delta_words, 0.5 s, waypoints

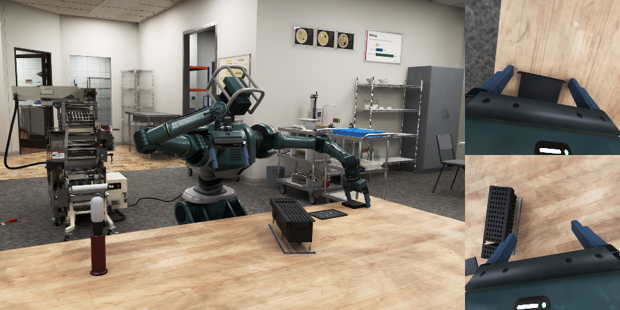R 0 237 1433, 21 87 -45, -91 0 -42, 110. L 608 485 1922, 30 94 16, 48 0 -87, 110. Base. Camera 502, 0 14 99, 100 -2 0

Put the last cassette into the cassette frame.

R right 0 L right 15 up 13 away 8 tipnear 16 tipleft 30 B500500500
